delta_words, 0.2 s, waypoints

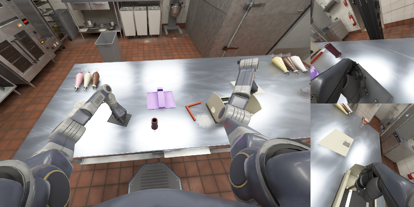R 573 524 473, -6 100 2, 99 6 -10, 27, tips 14 28 123, 24 69 125, 6 71 125, -10 43 56, -21 42 51. L -255 670 336, -9 98 -16, -81 2 59, 3, tips 18 -34 106, 18 -60 108, 6 -44 74, -10 -40 66, -21 -39 60. Base. Camera 672, 0 81 59, 100 0 0

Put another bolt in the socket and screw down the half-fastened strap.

R up 6 near 1 tipaway 0 close 16t503530488i498486496m500484494r499500500l501499500 L left 1 down 6 near 1 tipaway 0 close 1t500499500i500501500m500500499r500499499l500500500 B500500500
